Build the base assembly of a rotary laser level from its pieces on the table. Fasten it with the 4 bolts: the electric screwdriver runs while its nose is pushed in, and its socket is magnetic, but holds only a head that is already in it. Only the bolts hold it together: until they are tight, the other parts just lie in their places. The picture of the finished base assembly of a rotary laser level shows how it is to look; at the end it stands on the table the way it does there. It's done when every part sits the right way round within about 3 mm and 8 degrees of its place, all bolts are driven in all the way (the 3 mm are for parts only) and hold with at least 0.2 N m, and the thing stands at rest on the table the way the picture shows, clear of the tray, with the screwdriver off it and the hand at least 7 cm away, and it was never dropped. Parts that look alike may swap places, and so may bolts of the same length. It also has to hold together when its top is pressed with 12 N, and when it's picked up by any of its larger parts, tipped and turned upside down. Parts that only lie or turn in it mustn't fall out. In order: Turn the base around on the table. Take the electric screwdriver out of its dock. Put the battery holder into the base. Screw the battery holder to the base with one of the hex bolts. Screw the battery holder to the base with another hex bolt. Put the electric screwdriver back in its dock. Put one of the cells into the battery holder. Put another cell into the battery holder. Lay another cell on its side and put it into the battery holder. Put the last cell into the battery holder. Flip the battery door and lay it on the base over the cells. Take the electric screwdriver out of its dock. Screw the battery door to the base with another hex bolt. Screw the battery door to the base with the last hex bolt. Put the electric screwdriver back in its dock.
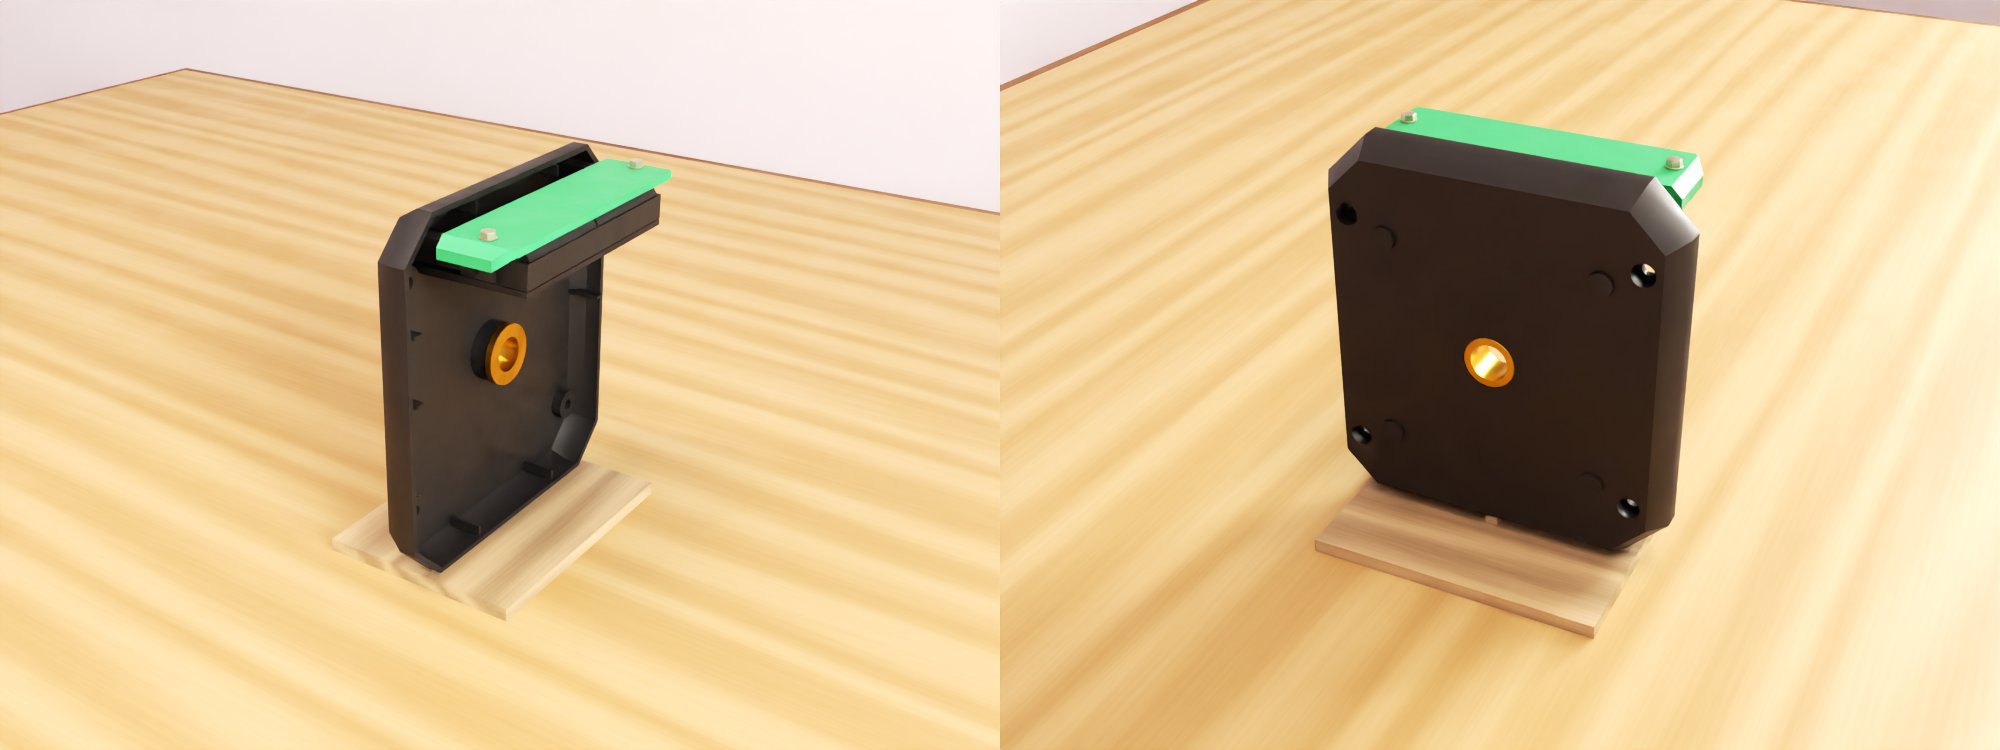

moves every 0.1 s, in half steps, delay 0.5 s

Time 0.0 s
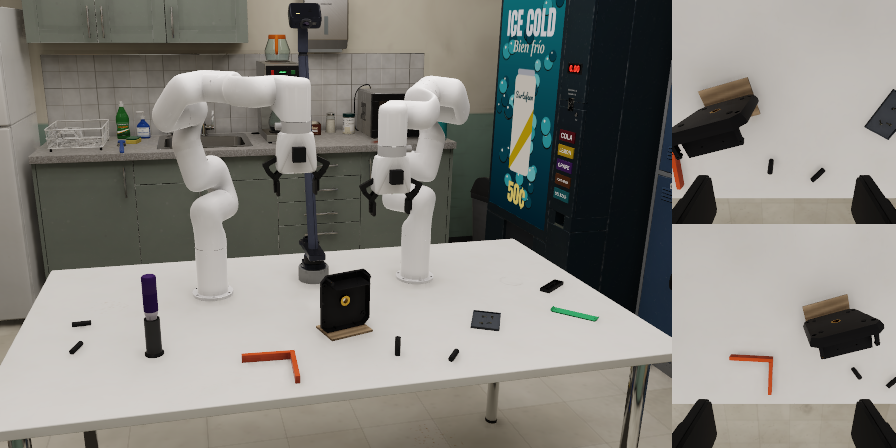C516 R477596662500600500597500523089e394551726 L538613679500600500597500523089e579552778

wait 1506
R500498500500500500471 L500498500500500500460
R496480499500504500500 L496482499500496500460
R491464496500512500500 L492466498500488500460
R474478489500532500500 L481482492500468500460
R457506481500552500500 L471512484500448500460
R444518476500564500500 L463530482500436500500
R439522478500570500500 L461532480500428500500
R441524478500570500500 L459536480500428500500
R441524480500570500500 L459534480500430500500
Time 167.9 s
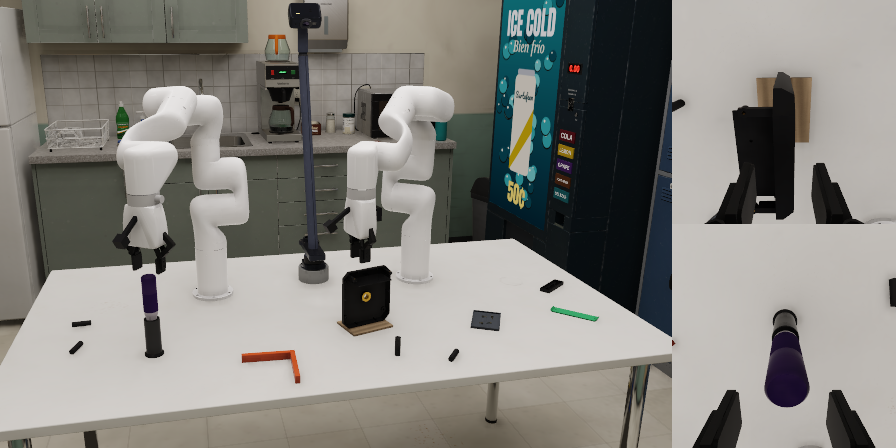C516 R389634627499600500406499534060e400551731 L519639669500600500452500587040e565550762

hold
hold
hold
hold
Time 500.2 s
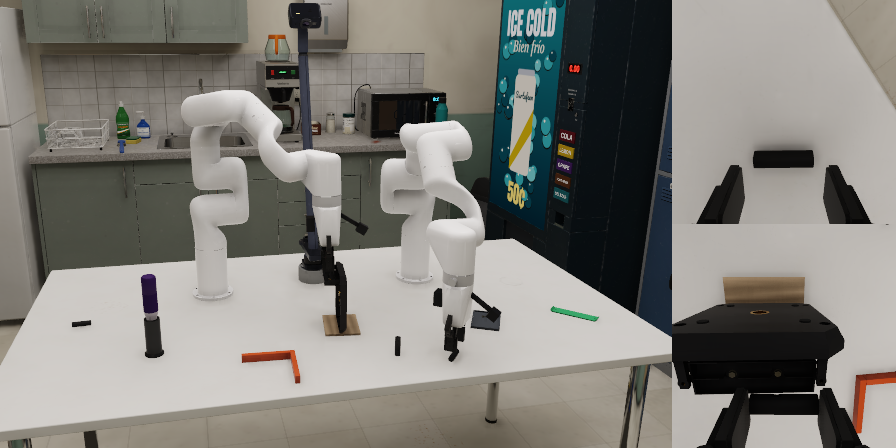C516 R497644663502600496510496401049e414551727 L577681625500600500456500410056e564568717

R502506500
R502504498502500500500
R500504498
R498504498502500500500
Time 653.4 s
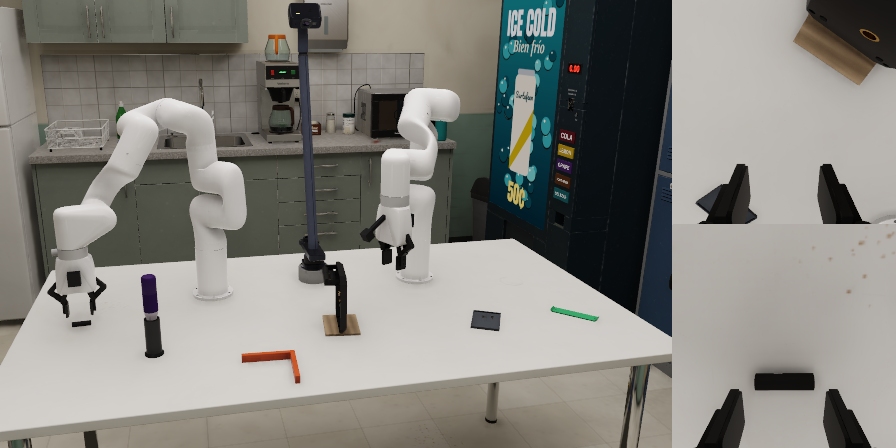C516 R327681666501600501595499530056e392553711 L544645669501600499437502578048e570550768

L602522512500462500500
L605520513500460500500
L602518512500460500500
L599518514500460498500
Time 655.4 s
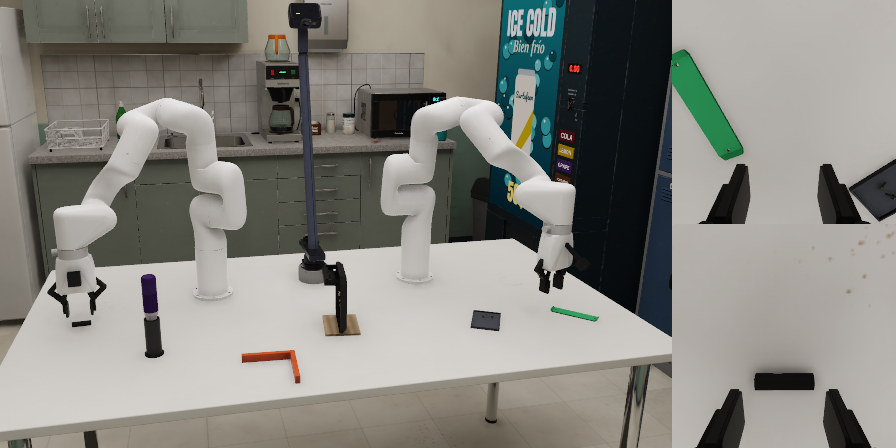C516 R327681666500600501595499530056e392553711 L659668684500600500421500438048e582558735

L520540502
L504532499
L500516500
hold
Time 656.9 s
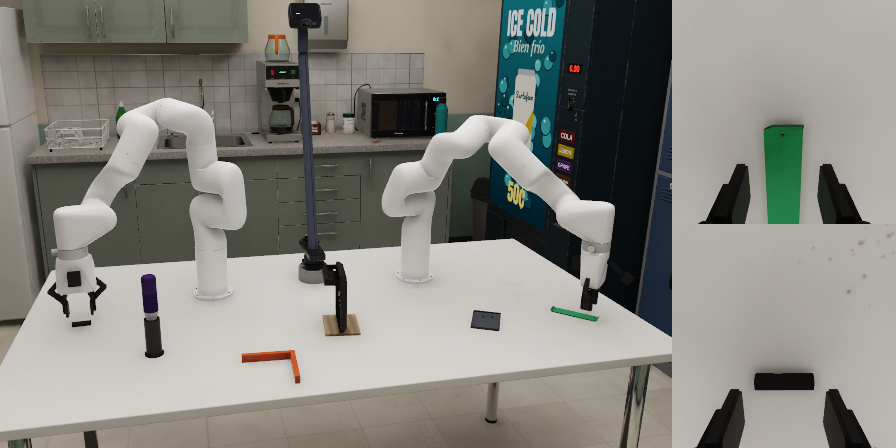C516 R327681666501600501595499530056e392553711 L683680687500600500445500417048e595570722

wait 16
R505502503
R517508507
R527512509
R527516508
R525518507
R521516508
R513512505
R504506501
R502506500
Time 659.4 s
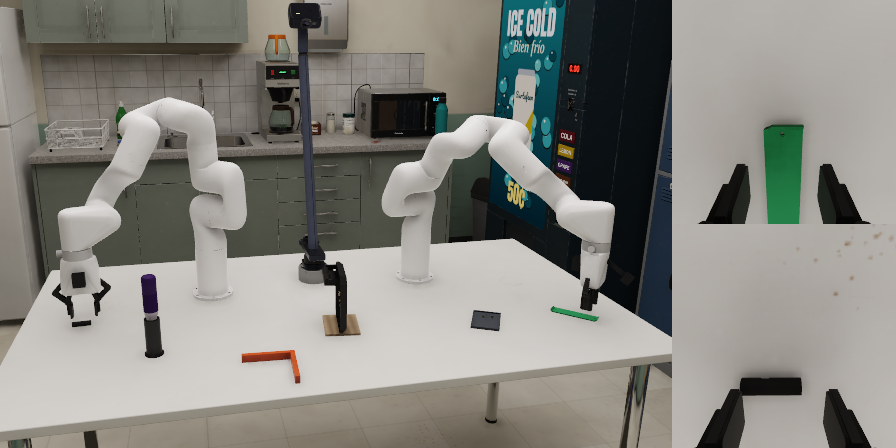C516 R330682667501600501595499530056e393553712 L683680687500600500445500417048e595570722

R500504500
R500506500
hold
R502508500
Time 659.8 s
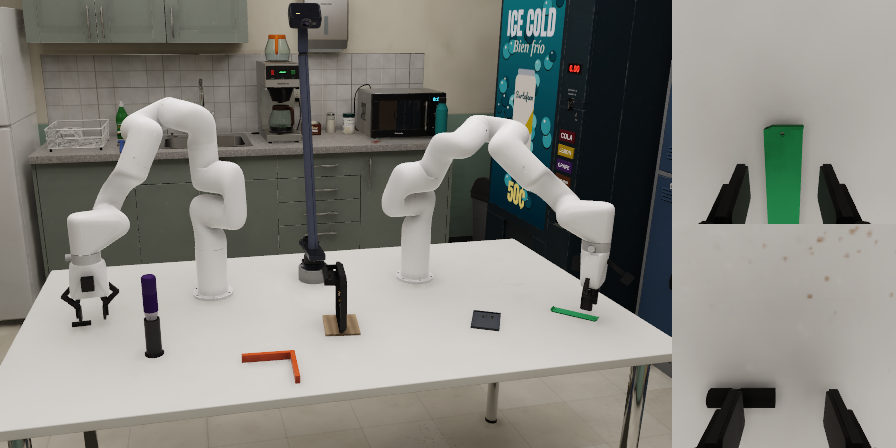C516 R334685668500600500595500530056e393552712 L683680687500600500445500417048e595570722

R504506499
R507506497
R507506497
R505506497
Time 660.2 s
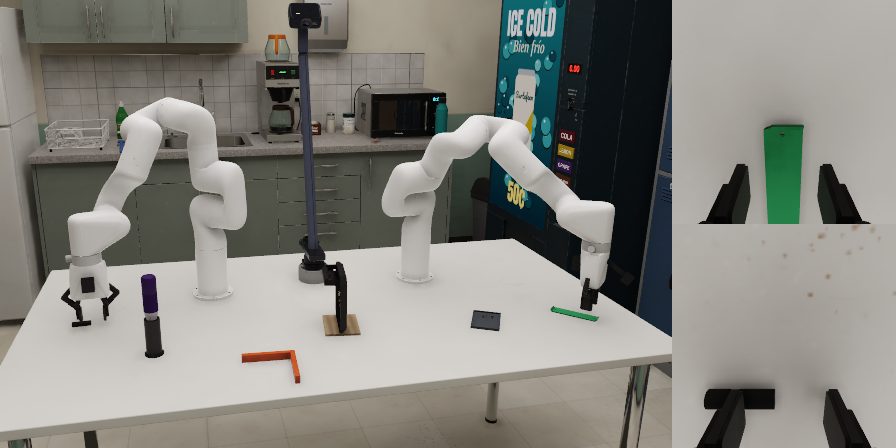C516 R334686668500600500595500530056e393553712 L683680687500600500445500417048e595570722

hold
R504504501
hold
R502502502
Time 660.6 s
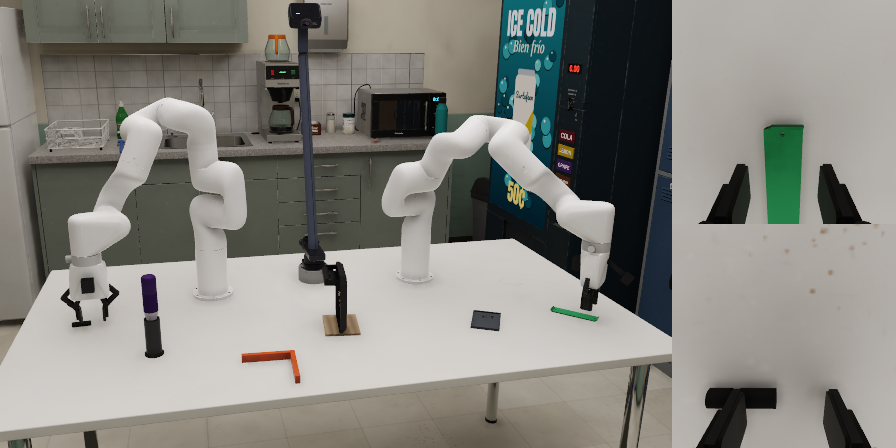C516 R334686668500600500595500530056e393553711 L683680687500600500445500417048e595570722

R502500502
R502498502
R500494500
R492488498
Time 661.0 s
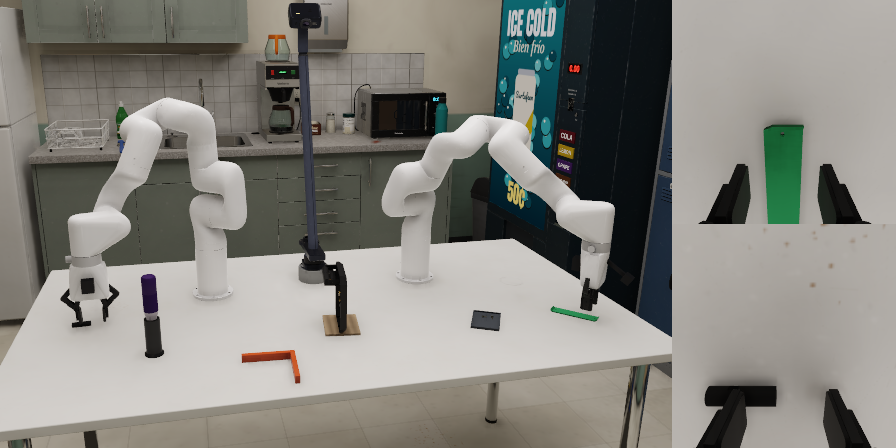C516 R334686667500600500595500530056e393553711 L683680687500600500445500417048e595570722

R477482493
R467480493
R463480491
R471486492
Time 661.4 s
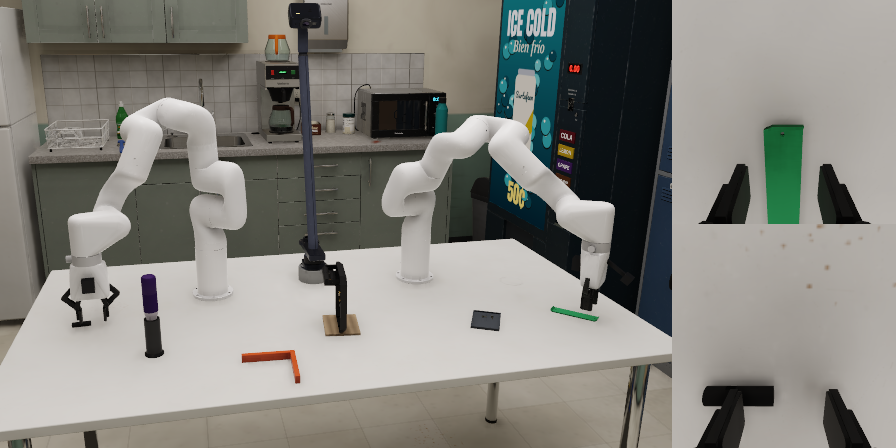C516 R335686667500600501595500530056e393553712 L683680687500600500445500417048e595570722

R485492495
hold
hold
hold
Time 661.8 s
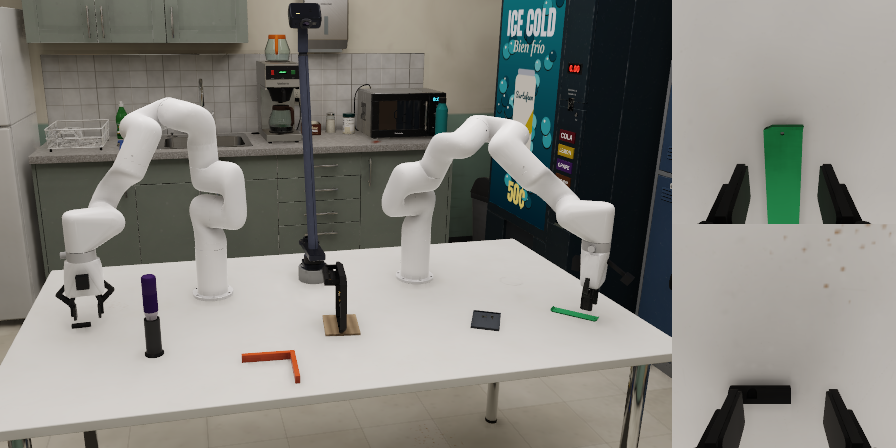C516 R331682666500600500595500530056e393553712 L683680687500600500445500417048e595570722

hold
hold
hold
hold
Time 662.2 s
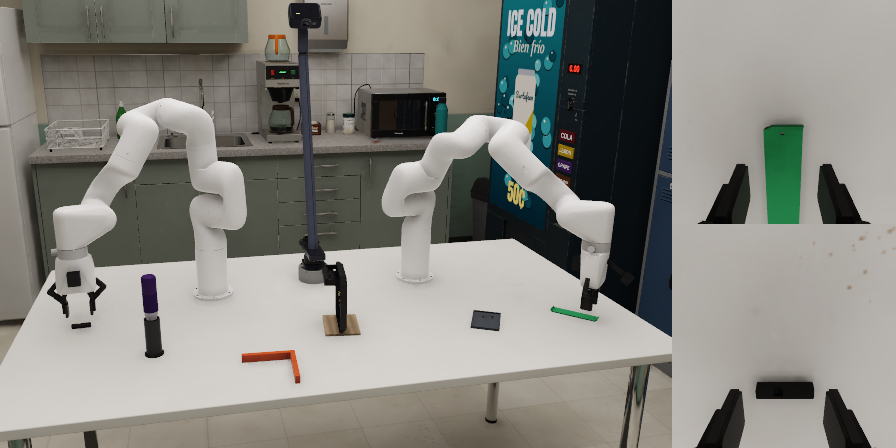C516 R327680665501600501595499530056e392553711 L683680687500600500445500417048e595570722

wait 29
R511504494
R527508489
R535516491
R529518498
R526518503
R518514502
R510510500
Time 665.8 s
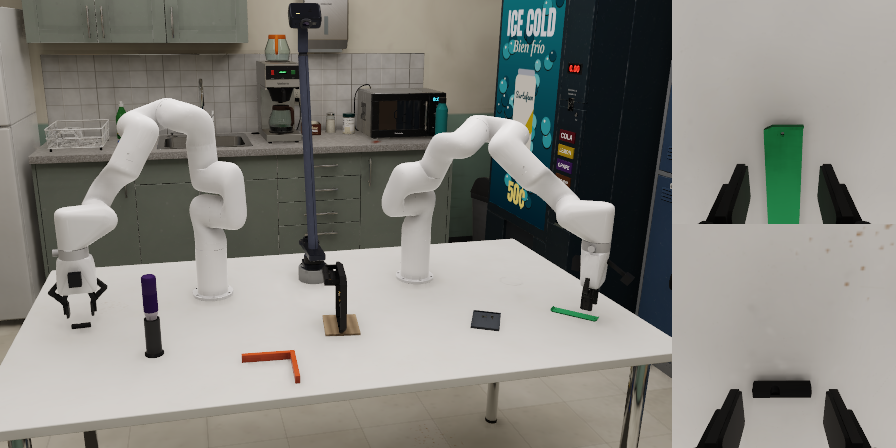C516 R330681664501600501595499530056e393553711 L683680687500600500445500417048e595570722

R504508501
R502506500
R502504500
R502506500
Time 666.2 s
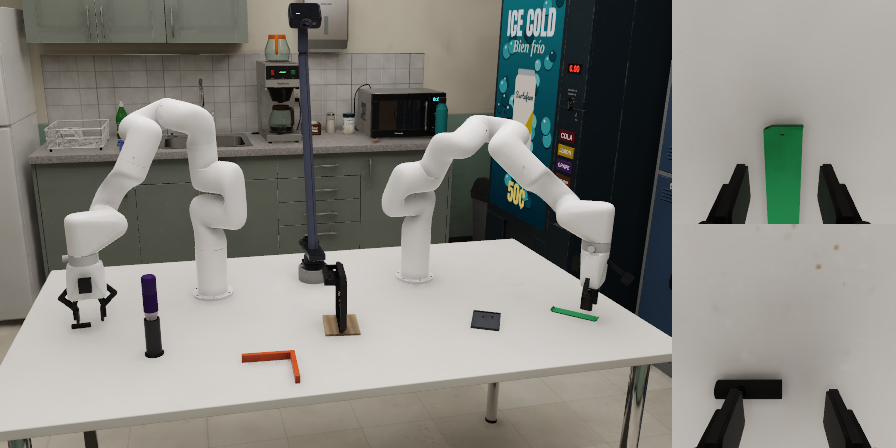C516 R335685664501600501595499530056e393553710 L683680687500600500445500417048e595570722

hold
R501506506
R500506510
R499506514
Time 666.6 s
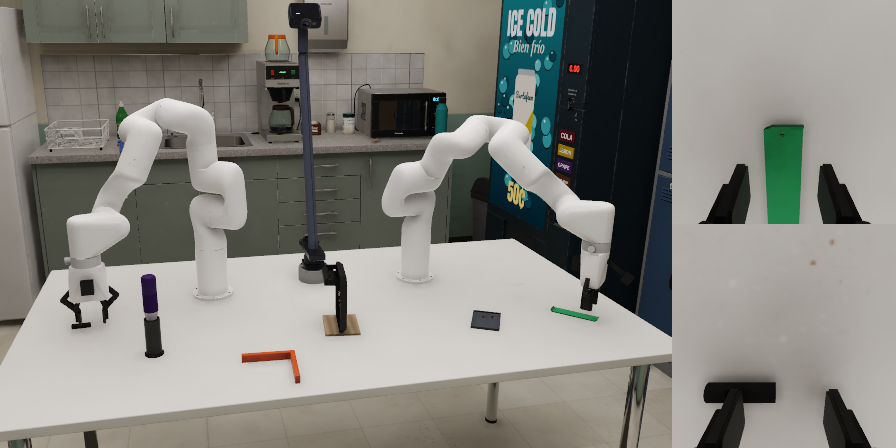C516 R335686664500600500595500530056e393553710 L683680687500600500445500417048e595570722

R499506514
R499508514
R499508514
R499506516
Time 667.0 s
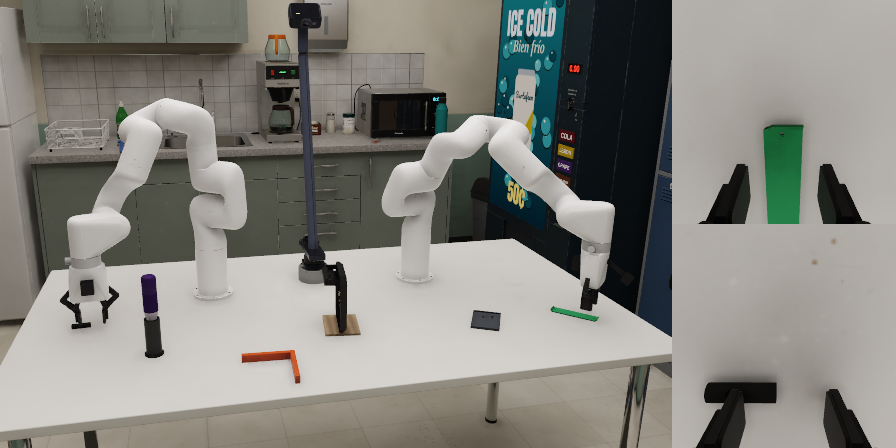C516 R335686664500600500595500530057e393553710 L683680687500600500444500417048e595570722

R501506516
R502506513
hold
R501506506
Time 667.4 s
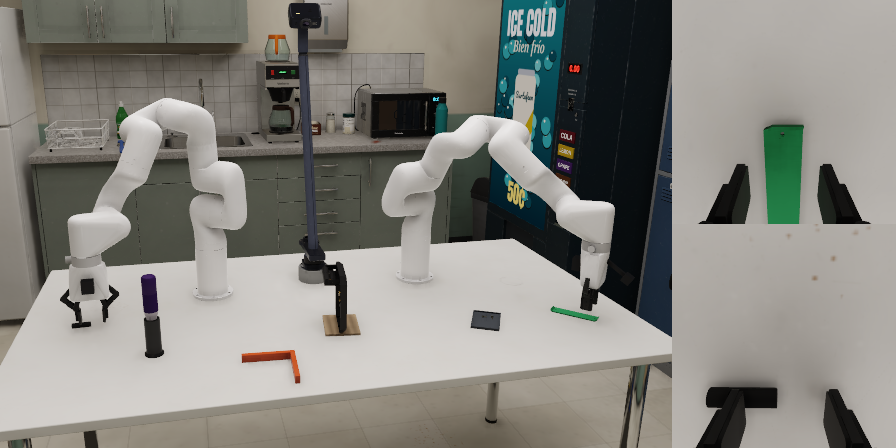C516 R334686666499600500595501530057e393553711 L683680687500600500445500417048e595570722

R501504504
R501502504
hold
R502498502
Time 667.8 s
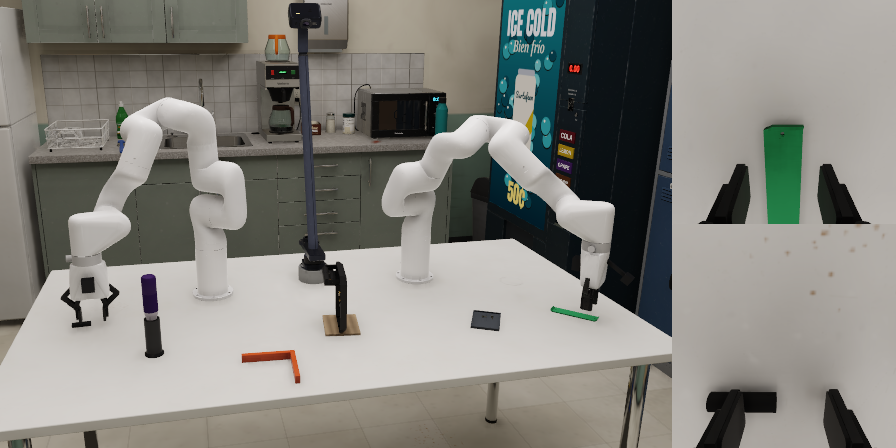C516 R334686668499600500595501530057e393553712 L683680687500600500445500417048e595570722

R502494500
R489488494
R474482487
R466480485
